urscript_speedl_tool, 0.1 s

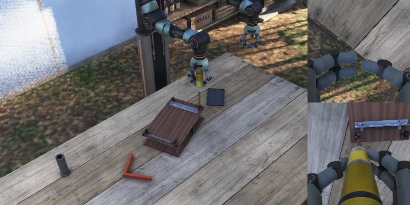R 142 1022 1395, 0 100 2, -86 -1 50, 23, tips 0 -22 145, 12 19 147, -12 18 146. L 487 1111 1845, 0 100 0, -97 0 22, 6, tips 0 12 129, 12 -11 130, -12 -11 131. Base. Camera 2012, -5 63 78, 100 8 0

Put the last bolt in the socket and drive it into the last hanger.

speedl(in_tool([0.004, 0.002, 0.013, 0.00, 0.00, 0.00]), a=5) # right
rq_move(238) # right
set_thumb([0.000, 0.000, 0.000]) # right
set_index([0.000, 0.000, 0.000]) # right
set_middle([0.000, 0.000, 0.000]) # right
speedl(in_tool([0.000, 0.000, 0.000, 0.00, 0.00, 0.00]), a=5) # left
rq_move(243) # left
set_thumb([0.000, 0.000, 0.000]) # left
set_index([0.000, 0.000, 0.000]) # left
set_middle([0.000, 0.000, 0.000]) # left
set_base([0.000, 0.000, 0.00])
